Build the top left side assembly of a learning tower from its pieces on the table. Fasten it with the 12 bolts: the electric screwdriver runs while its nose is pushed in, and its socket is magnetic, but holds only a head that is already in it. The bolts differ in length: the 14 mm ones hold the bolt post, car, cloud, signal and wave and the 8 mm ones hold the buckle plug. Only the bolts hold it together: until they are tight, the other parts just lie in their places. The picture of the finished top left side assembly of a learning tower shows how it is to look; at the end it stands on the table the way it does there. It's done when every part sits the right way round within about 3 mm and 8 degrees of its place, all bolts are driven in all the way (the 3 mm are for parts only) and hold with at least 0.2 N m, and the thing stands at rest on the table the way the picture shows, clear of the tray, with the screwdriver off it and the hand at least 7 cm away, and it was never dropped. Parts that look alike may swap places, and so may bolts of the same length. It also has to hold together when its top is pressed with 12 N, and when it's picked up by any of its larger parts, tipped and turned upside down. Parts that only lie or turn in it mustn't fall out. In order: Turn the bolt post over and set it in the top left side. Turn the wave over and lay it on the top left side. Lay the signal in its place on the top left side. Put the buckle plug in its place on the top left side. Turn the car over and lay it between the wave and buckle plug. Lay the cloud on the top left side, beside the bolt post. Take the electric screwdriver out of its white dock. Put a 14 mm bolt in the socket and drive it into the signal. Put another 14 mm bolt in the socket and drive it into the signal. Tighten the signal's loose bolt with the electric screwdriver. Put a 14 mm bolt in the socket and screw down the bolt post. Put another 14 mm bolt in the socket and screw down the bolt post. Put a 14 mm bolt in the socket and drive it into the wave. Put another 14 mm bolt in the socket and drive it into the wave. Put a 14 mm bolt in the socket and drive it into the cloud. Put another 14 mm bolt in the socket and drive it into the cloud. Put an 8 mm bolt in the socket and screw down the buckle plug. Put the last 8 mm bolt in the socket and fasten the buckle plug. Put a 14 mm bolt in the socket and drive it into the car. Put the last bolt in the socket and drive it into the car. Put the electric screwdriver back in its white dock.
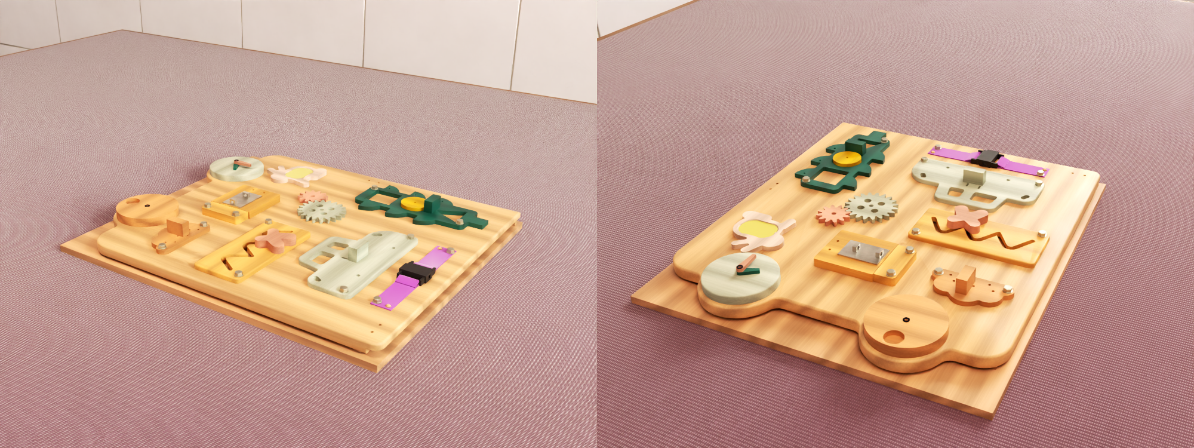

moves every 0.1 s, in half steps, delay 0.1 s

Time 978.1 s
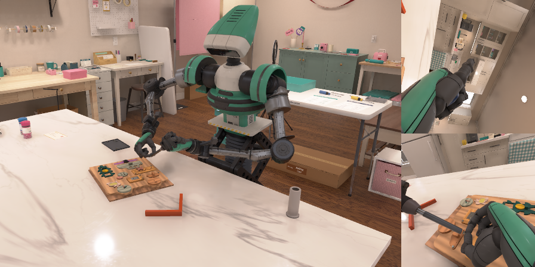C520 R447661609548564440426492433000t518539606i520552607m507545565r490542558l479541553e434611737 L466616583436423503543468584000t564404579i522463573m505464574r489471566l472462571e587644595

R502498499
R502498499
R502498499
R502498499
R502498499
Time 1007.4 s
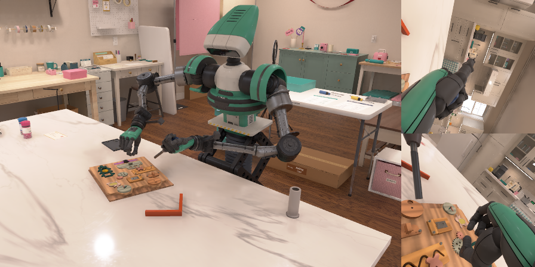C520 R426656603491594467474465410004t518534606i518561608m506543574r490541565l478539559e427600723 L468613565428431491536452580000t565404579i522463573m505464573r489471565l472462571e591638589

L536492482519508515500
L523494488512504510500
L512496496507502505500
hold
hold
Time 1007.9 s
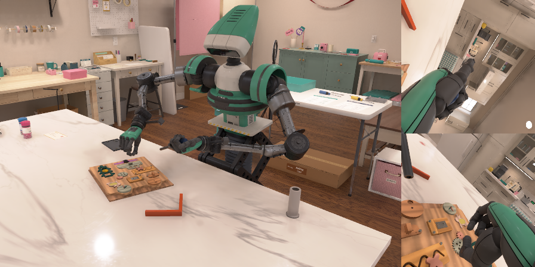C520 R426656603491594467474465410004t518534606i518561608m506543574r490541565l478539559e427600723 L475612562435426485545446571000t565404579i522463573m505464573r489471565l472462571e599635589

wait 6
R501500502
R500500513502504499500 L500498500503500501500
R496500529503510496500
R492500551506520495500
R490500570508528494500
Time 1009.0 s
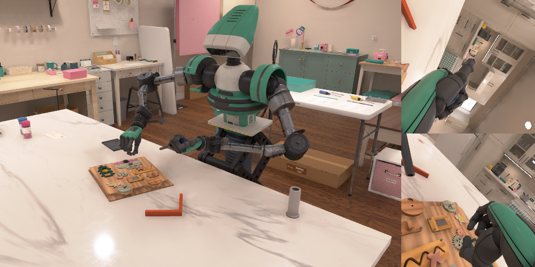C520 R426657605491594468470467410004t518534606i518561608m506543574r490541565l478539559e427599725 L475612561435425485545446571000t565404579i522463573m505464573r489471565l472462571e599636589

R490502583509532491500
R488504589511534490500
R487504591513536489500
R490502592513536489500
R490502592513536489500
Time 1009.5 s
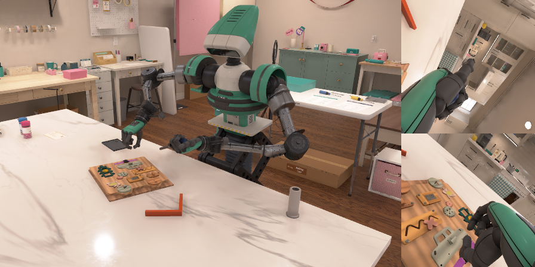C520 R422658630491598481440479423004t518534606i518561608m506543574r490541565l478539559e432594743 L475612561435425485545446571000t565404579i522463573m505464573r489471565l472462571e599636589

R488502593513536489500
R488502593513536489500
R487504591513536489500
R487504587513534489500
R488502580511532490500
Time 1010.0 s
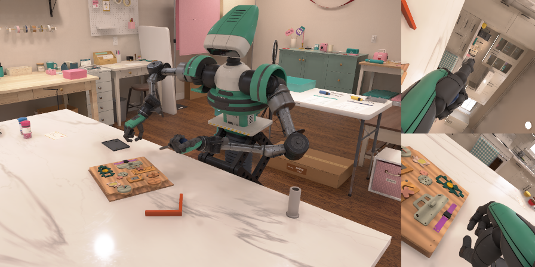C520 R419658653495600492418492443004t518534606i518561608m506543574r490541565l478539559e438588753 L475612561435425485545446571000t565404579i522463573m505464573r489471565l472462571e599636589

R491500558508524494500
R494500537506514495500
R497502517
R498500505502502499500
hold
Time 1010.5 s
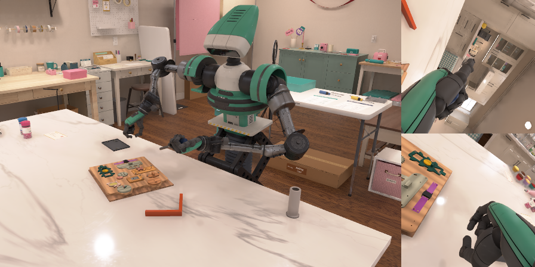C520 R417659667500600499409500459004t518534606i518561608m506543574r490541565l478539559e442583759 L475612561435425485545446571000t565404579i522463573m505464573r489471565l472462571e599636589

hold
Li500500495m500500495r500499495
L500500500500500500500i500498495m500499496r500498498
Li500495499m500493498r500492501l500498496
Li500492499m500492500r499486504l499494492
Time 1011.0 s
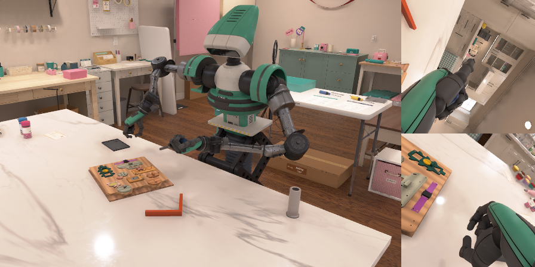C520 R417659667500600499409500459004t518534606i518561608m506543574r490541565l478539559e442583759 L475612561435425485545446571000t565404579i522462574m505463574r489470567l472461571e599636589

Li500491499m500489500r499485503l499495492
Li501492497m500492499r499487500l499496491
Li500499500m500498501r500498501l500500499
Li500499500m500499500r500498501l500500499
Lt498499500l500500499 B500498500
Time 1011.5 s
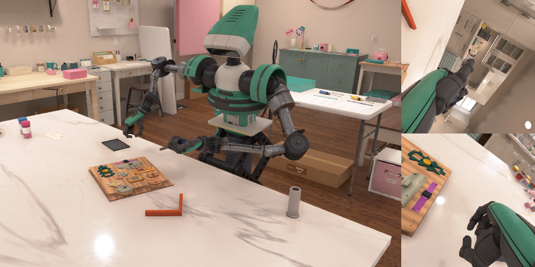C520 R417659667500600499409500459004t518534606i518561608m506543574r490541565l478539559e442583759 L475612561435425485545446571000t564404579i522455579m505455579r488462574l472456574e599636589

Lt496498500i500500499m500499499r500499500l500500499 B500491500
Lt495498500i500500498r500499499 B500480500
Lm500500498l500500498 B500470500
Lt497499499 B500461500
Lt497499499i500501497m500501497r500500497 B500454500
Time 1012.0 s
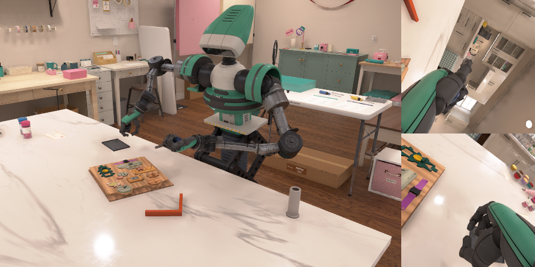C520 R410659673500600500409500459004t518534606i518561608m506543574r490541565l478539559e436584764 L468612568435425485546446571000t559402579i522454579m505455580r489462575l471455575e593636594

Ll500501498 B500450500
R501500502 Lt498499499 B500447500
Lt498499500i500501497m500500497r500500497 B500445501
B501446501
Lm500500497 B501449500
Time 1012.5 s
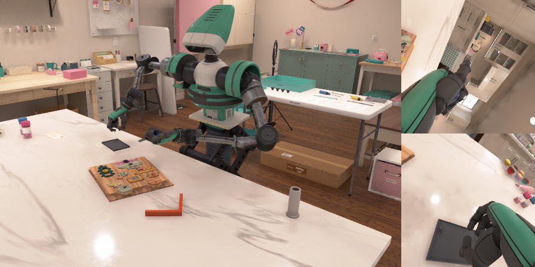C520 R389659692500600499409500459004t518534606i518561608m506543574r490541565l478539559e416583782 L447612587435425485545446571000t556400578i522456578m505456579r489464573l471455575e573636612

Lr500500497 B500454500
L504498498t501500500 B500461500
Lt504501500m501500497 B500470500
Lt506503501 B500480500
Lt507504501r500500497
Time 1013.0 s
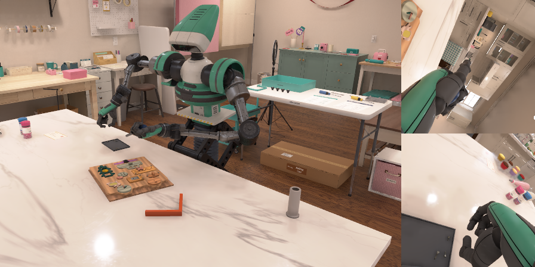C520 R372659706501600499409500459004t518534606i518561608m506543574r490541565l478539559e399583798 L431612601435425485545446571000t558401578i522456578m505457578r489464573l471455575e556636627

Lm500500497
Lt502501501
Lt497498500i500500497
Lt494497499m500500497
hold
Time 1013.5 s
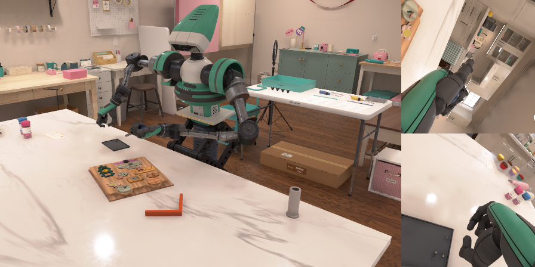C520 R372659706500600500409500459004t518534606i518561608m506543574r490541565l478539559e397583799 L431612601435425485545446571000t562403580i522457578m505457578r489465572l471456574e554636629

Li500500497
Lt498499500
hold
hold
L501498502500500500500t502501500
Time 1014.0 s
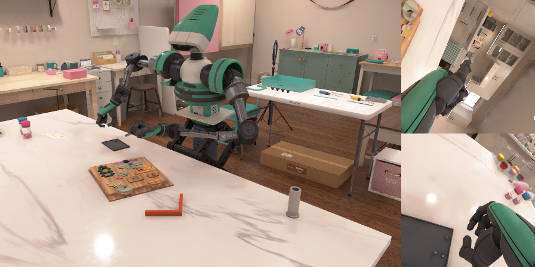C520 R372659707500600499409500459004t518534606i518561608m506543574r490541565l478539559e397583799 L431612601435425485545446571000t557401579i522457578m505458578r489465572l472456574e554636629

Lt505502501
L500500500t507503501
hold
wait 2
R500500500
R499518503499500503500
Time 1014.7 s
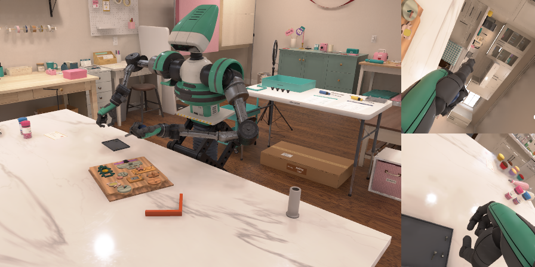C520 R372659707500600499409500459004t518534606i518561608m506543574r490541565l478539559e397583799 L431612601435425485545447571000t565404580i522457578m505458578r489465572l472456574e554636629

R497542508498500505500
R496554511496500506500
R495554512496500506500
R497538508
hold
